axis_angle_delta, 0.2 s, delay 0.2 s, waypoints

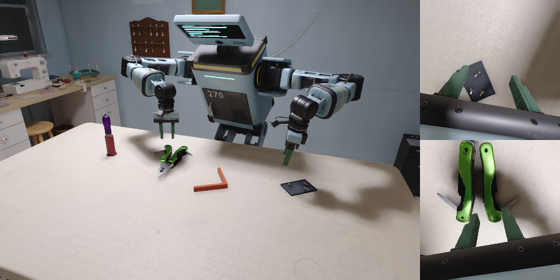R 468 -102 105, 1 -2 -100, 59 -81 2, 38. L 419 436 118, 0 -20 -98, -97 -25 5, 72. Base. Camera 1366 670 601, -78 -47 -40, -52 86 0

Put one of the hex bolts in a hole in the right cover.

right position: -0.1 0.0 -0.2; rotation: -0.88 0.43 -0.18 0.3
left position: -0.4 6.0 0.0; rotation: 0.97 0.00 -0.24 11.4
base: 0.0 0.1 0.0
